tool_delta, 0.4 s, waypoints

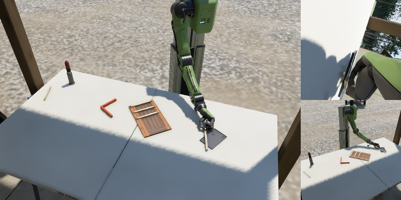R 335 1175 1081, -36 36 -86, 93 3 -37, 0, tips 18 39 106, 19 51 108, 7 43 69, -10 41 61. Base. Camera 1197, -1 65 76, 100 1 0

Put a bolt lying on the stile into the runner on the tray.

R501500500500500500500t500502499i501497498m500500501r500500500 B500500500
